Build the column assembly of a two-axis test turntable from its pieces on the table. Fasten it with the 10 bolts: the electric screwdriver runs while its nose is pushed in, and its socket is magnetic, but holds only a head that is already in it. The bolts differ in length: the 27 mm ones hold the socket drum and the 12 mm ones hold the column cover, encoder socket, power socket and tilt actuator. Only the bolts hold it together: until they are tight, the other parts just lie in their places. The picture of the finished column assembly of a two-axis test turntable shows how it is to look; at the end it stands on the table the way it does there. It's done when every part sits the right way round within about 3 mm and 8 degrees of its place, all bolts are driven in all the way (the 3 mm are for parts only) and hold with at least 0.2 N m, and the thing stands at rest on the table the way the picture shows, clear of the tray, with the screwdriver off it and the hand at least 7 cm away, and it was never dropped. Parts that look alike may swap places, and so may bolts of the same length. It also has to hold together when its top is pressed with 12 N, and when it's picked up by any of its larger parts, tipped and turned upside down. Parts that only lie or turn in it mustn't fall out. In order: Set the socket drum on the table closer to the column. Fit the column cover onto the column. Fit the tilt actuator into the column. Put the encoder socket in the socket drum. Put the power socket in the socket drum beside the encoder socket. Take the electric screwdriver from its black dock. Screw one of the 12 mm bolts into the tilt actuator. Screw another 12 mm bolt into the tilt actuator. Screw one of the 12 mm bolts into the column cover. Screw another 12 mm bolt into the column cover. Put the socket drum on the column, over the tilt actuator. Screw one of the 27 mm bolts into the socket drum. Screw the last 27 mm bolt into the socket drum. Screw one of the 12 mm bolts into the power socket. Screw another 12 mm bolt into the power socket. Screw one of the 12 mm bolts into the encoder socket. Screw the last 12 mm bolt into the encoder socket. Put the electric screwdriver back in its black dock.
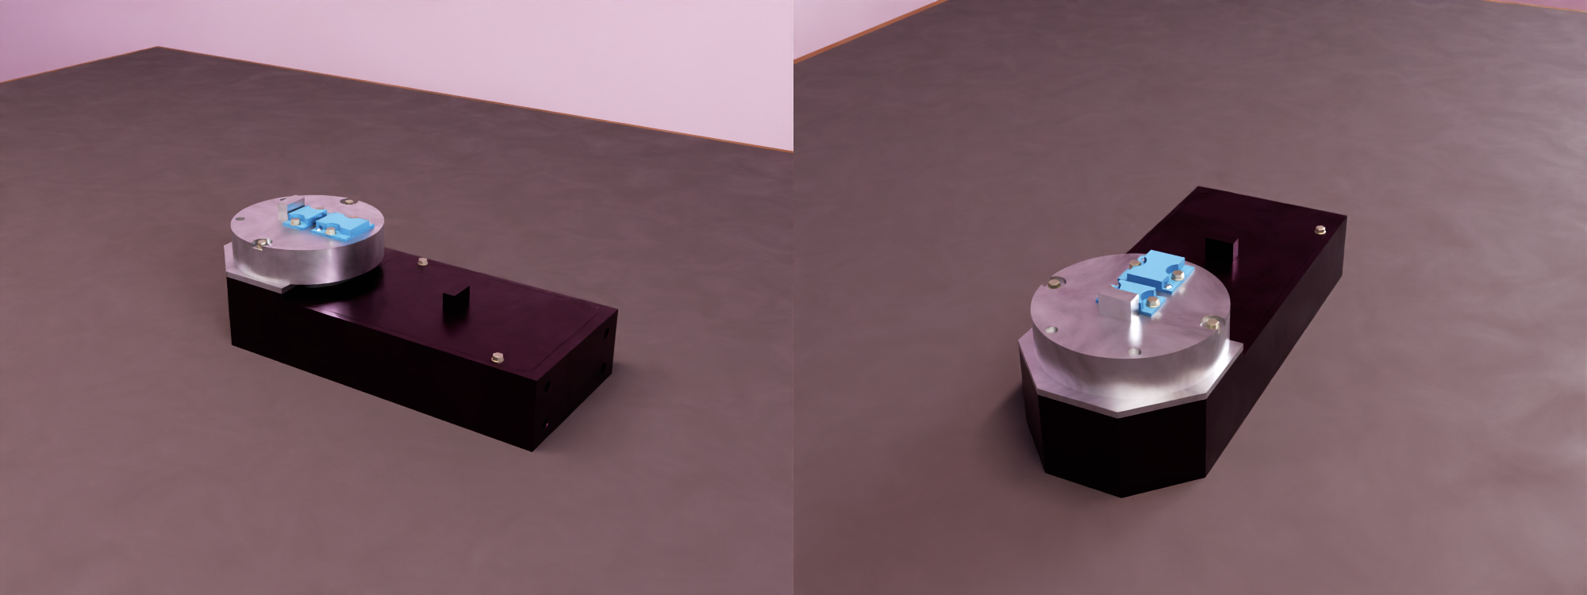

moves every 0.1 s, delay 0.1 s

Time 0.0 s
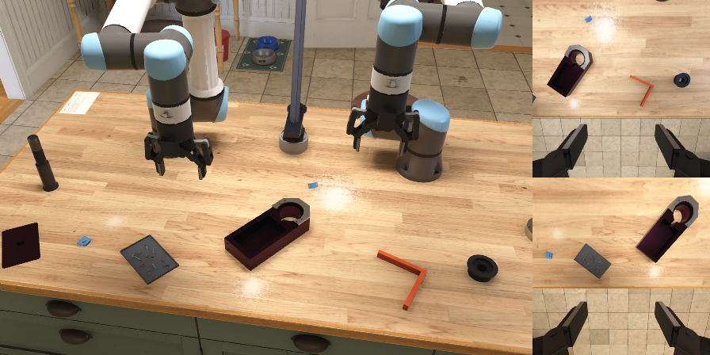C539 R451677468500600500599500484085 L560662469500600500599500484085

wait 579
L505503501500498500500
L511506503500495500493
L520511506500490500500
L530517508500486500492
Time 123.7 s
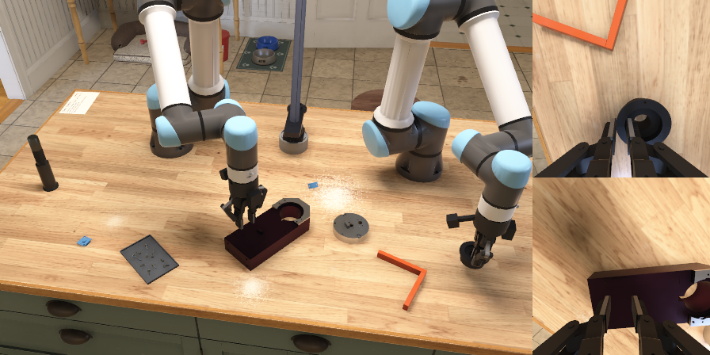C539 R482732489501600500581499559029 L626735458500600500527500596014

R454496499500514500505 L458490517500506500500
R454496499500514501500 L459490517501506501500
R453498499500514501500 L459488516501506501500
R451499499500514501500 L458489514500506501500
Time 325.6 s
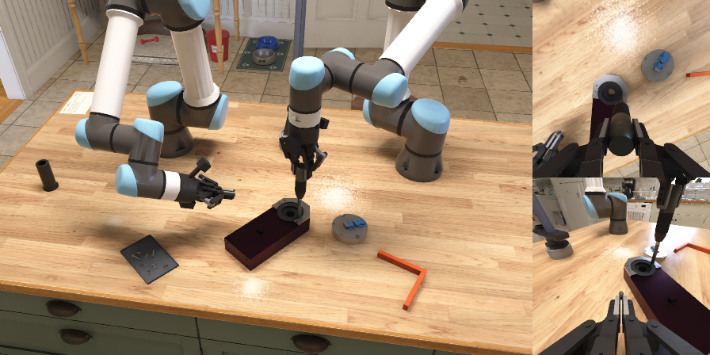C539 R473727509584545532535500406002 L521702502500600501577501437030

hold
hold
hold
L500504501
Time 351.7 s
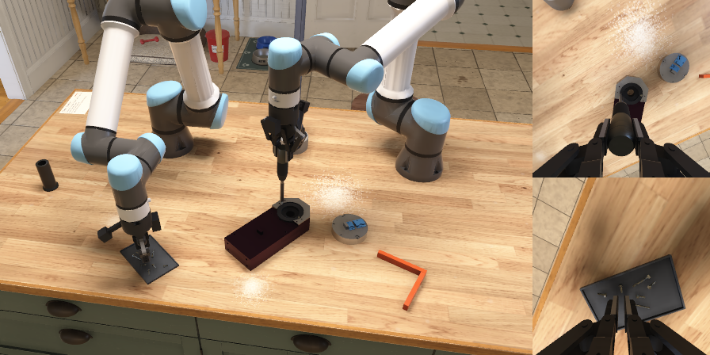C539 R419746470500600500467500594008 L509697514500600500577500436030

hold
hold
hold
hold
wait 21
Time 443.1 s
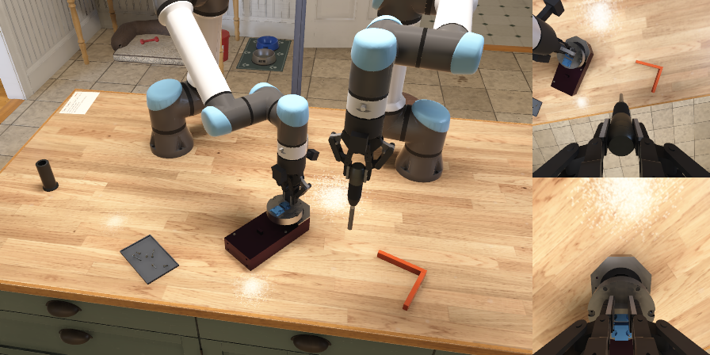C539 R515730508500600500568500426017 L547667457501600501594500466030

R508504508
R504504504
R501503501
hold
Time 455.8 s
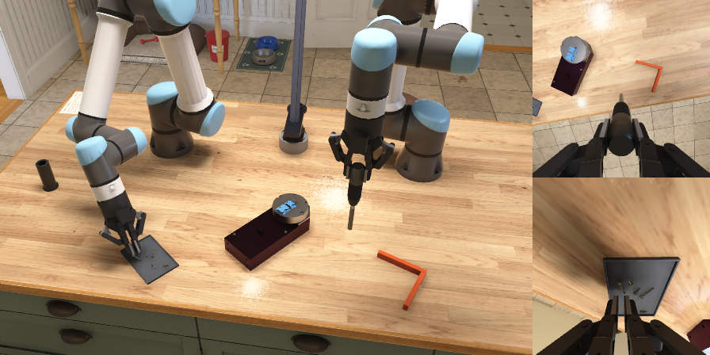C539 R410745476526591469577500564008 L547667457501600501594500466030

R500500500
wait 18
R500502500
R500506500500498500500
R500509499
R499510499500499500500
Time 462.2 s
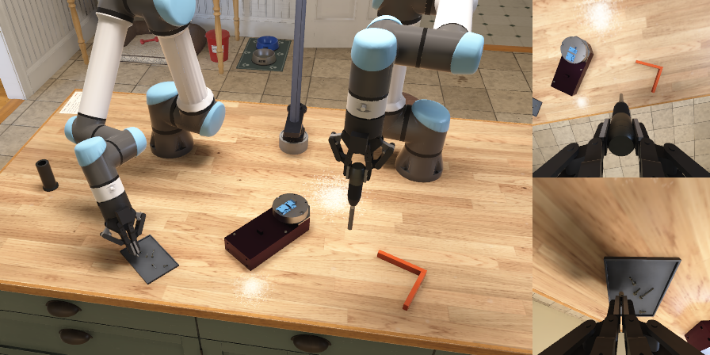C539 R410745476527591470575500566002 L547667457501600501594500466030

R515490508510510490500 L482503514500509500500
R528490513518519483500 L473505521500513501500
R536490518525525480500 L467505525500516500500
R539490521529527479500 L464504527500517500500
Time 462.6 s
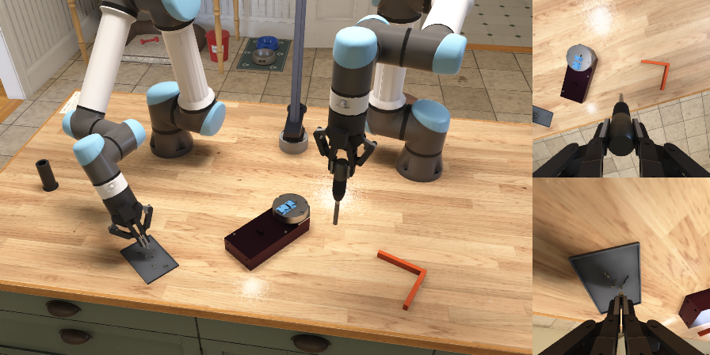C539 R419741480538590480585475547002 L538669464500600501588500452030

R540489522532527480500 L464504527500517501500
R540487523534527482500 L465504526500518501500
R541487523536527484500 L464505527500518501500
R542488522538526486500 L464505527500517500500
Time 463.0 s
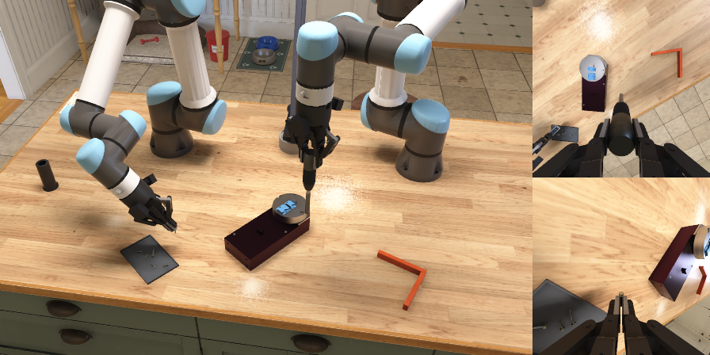C539 R437736490558581501581442488002 L521671476501600500571500430030

R542488521540525488500 L466505528500517500500
R541488520541524490500 L467505529500518501500
R540488520542523493500 L466507529501518501500
R539488521543521495500 L464508530501517501500
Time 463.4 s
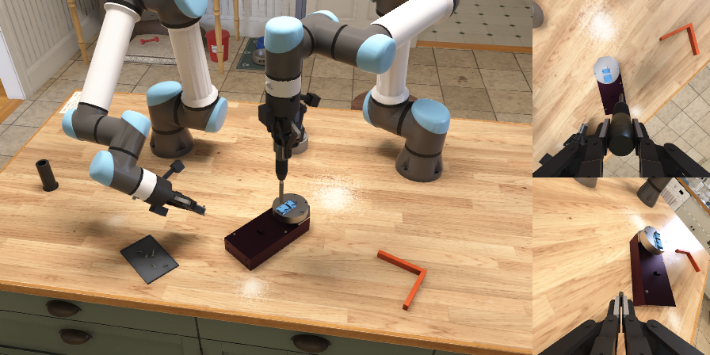C539 R455731499574564520556458429002 L506674488500600500550499413030

R535491518536516497500 L464507530500517501500
R531495515527512498500 L465505530500518500500
R524500511516507498500 L465503528500518500500
R516503508507503499500 L465503526501517501500
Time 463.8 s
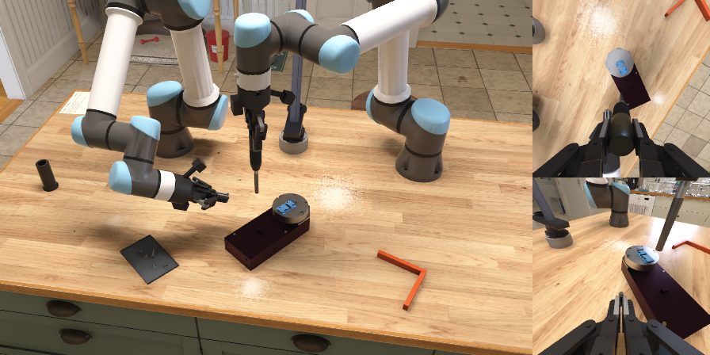C539 R470727507581549531537497407002 L490677502501600500525499403030

R508503505 L468504523501515501500
L473506520500513501500
L482509513500509501500
L492509506
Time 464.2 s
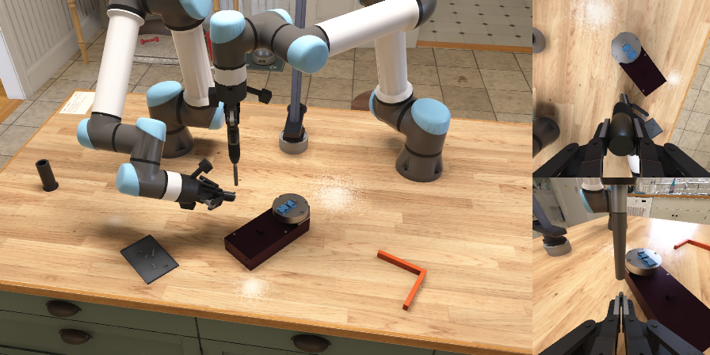C539 R473728508582548531535500406002 L477680511500600500503500400030

L498507502500501500500
hold
hold
hold
hold
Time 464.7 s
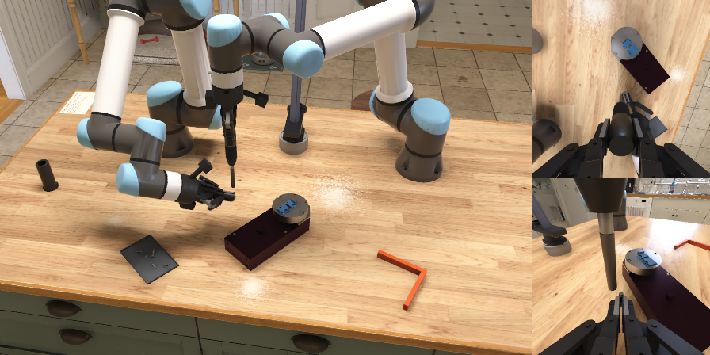C539 R473728508582548531535500406002 L476682512500600500501500400030

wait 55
L500500499
L501503496
L502506493
L502506494
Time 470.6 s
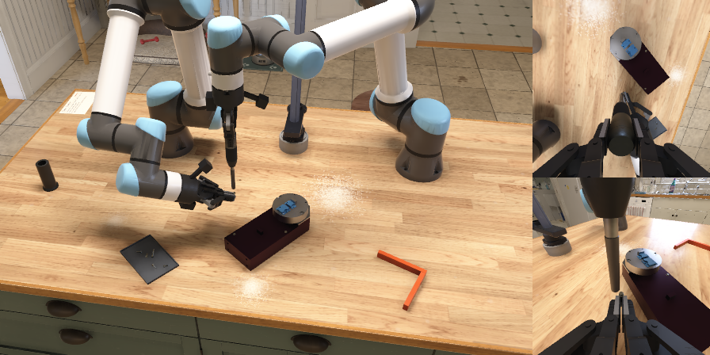C539 R473728508582548531535500406002 L476683511500600500501500400030

L501504497
L500501499
L500500499
hold
hold
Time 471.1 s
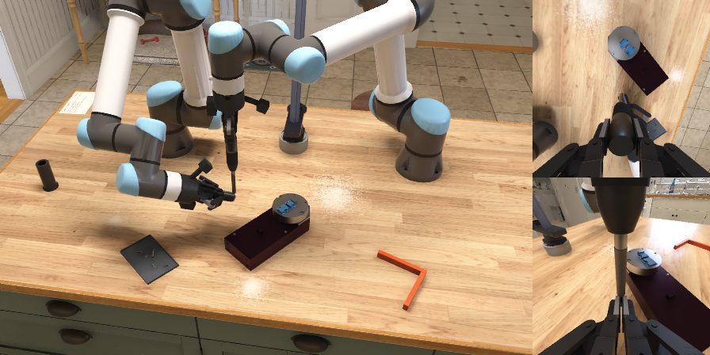C539 R473728508582548531535500406002 L476685510500600500501500400030

L501500500
hold
L500500500
L499500501500498500500
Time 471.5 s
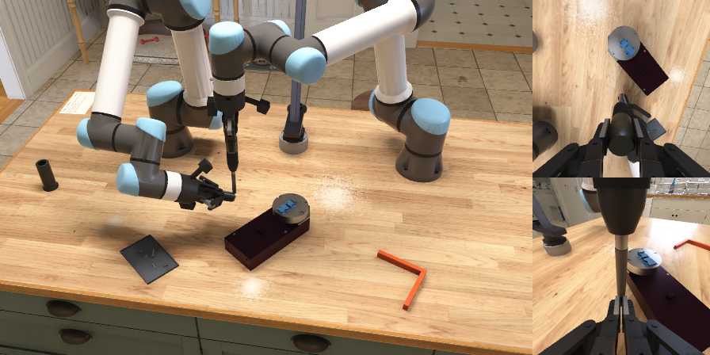C539 R473728508582548531535500406002 L477685510500600500501500400030

L498500501500490500500
R500499500 L499499500500484500500
L499499499500482501500
L500500500500481501500
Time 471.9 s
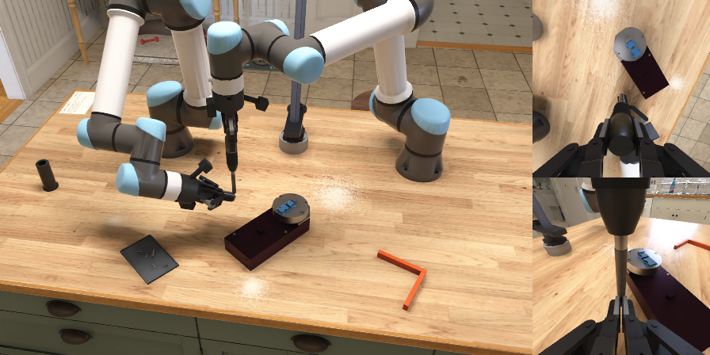C539 R473728508582548531535500406002 L476685510501600500518500402030

L500500500500481501500
L501500501500481501500
L500501501500481500500
L500501501500481500500
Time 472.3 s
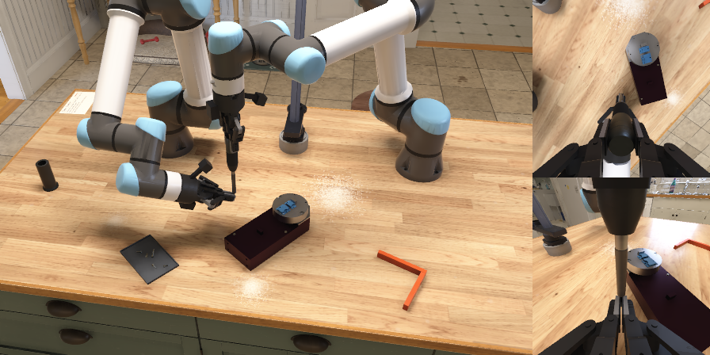C539 R473728508582548531535500406002 L476685510500600500546500411030

L500501500500481500500
L500500500500481501500
L499501499500481500500
L499501499500482500500
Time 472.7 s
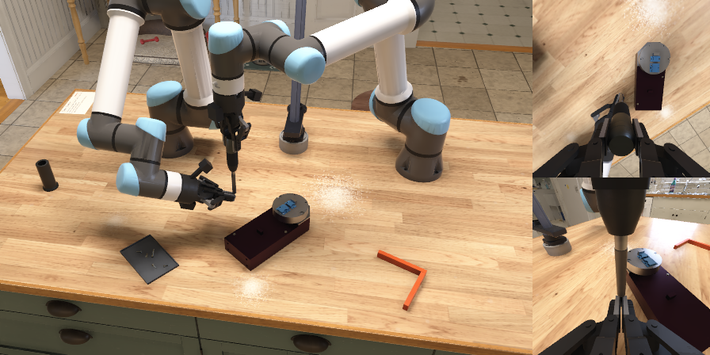C539 R473728508582548531535500406002 L476685510500600500570500429030

L499500500500482501500
L500499500500481501500
L500500501500481500500
L500500501500481500500
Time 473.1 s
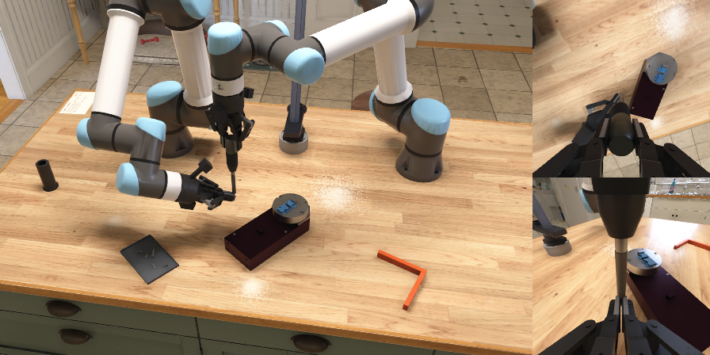C539 R473728508582548531535500406002 L476686510500600500588500452030

L500500501500482500500
L500499500500481500500
L500499500500482500500
L500499500500482500500
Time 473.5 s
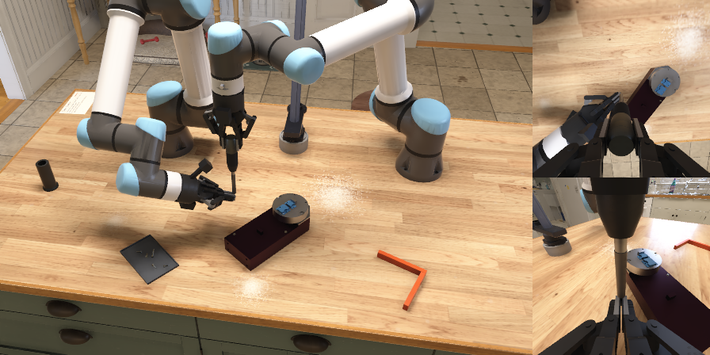C539 R473728508582548531535500406002 L476686510500600500598500479030

L500499500500481500500
L500499500500481500500
L500500500500482500500
L500500500500485500500
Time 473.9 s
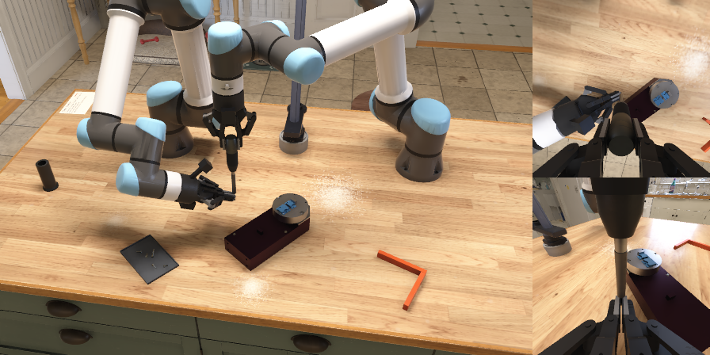C539 R473728508582548531535500406002 L476686510500600500600500508030

L500500500500494500500
L500500500500502500500
hold
hold
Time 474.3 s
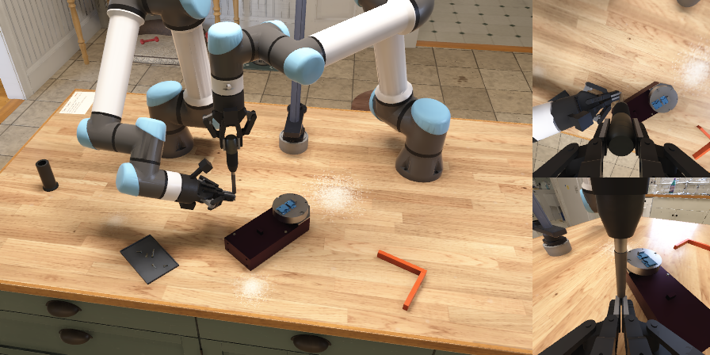C539 R473728508582548531535500406002 L476686510500600500599500515030

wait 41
R500500500500500500514
R500500500500500500504
L500498500
R495497499501500500500 L501493499500501500500
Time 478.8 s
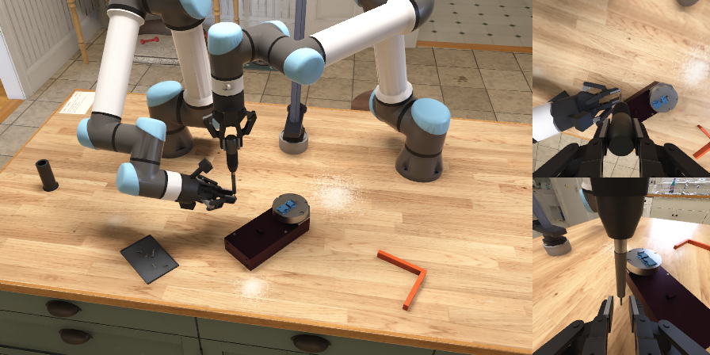C539 R473728508582548531535500406013 L476686510500600500599500515030

R488495496502501501500 L504489499500502500500
R478499490508504511500 L515490497500507500500
R469506484516509522500 L528494494500513500500
R464511480520515529500 L537499492500519500500
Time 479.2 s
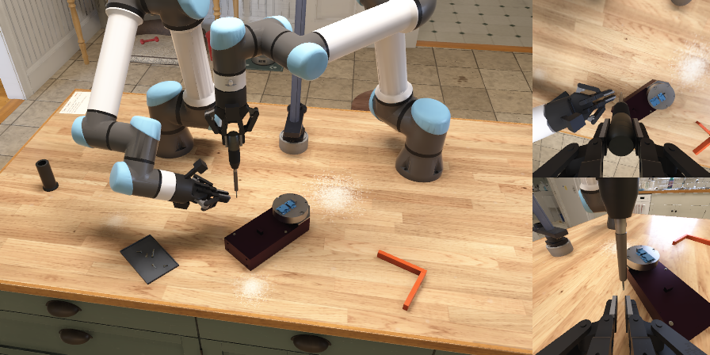C539 R467727506580552532532508406010 L479683509500600500600500509030

R462515478521521534504 L542502492500522499500
R462516478519526536500 L545503491500523499500
R462517478516529536496 L546502490500524499500
R464517477512533534500 L547502490500524499500
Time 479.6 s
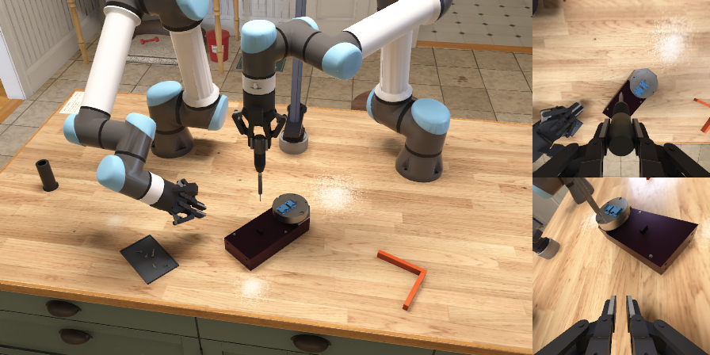C539 R451733497559575530491543410014 L497683506500600500597500477030

R467516477507535533500 L546502490500523499500
R467514478503538532500 L541503490500521500500
R467512480500539529500 L532504492500517499500
R466511481497541526500 L521507495500511499500
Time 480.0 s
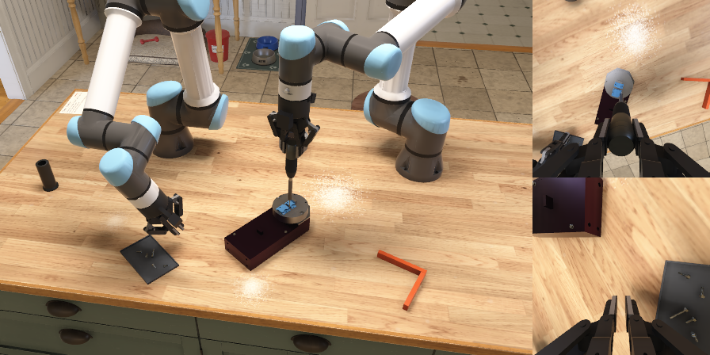C539 R436740487530593519430535438011 L516685501499600500584501445030

R468510481494539523500 L510509497500505499500
R476508485493530517500 L503506498
R484505489494520511500 L501502499
R493502494496510506500
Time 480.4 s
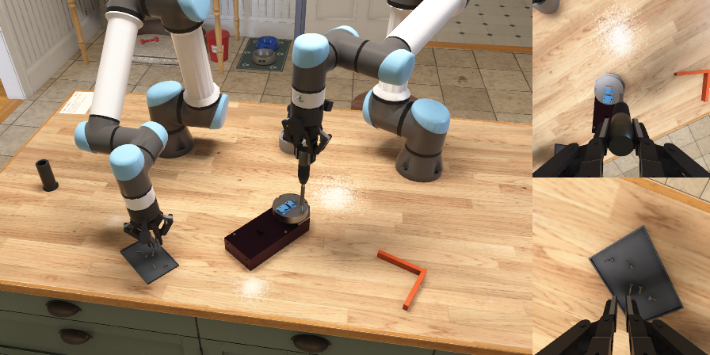C539 R423744480505600504401506485011 L523688500500600501577500437030

R498501498 L500499500
hold
hold
hold
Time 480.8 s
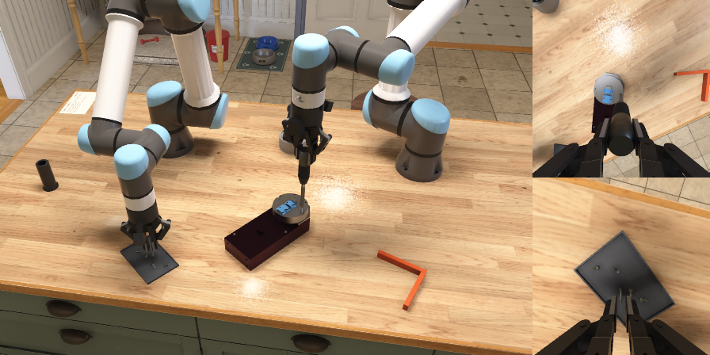C539 R421745478500600500400500494011 L523688500500600501578500437030

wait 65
R500501499
R500506496 L500501499
R501510493 L500502498
R501512492501499500500
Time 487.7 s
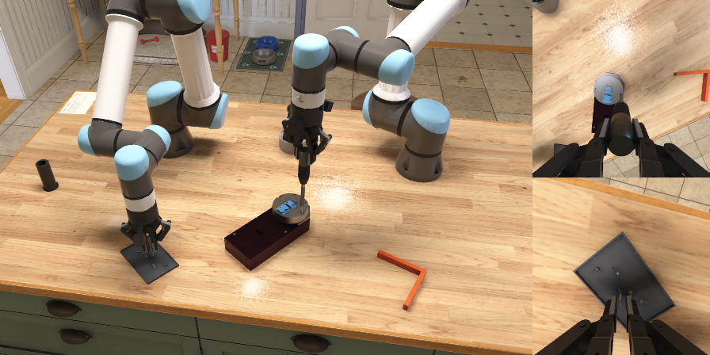C539 R421746477500600500400500494011 L523689500500600501578500437030

R500510493 L500501500
R500507496
R501505499499500500496
L501500499
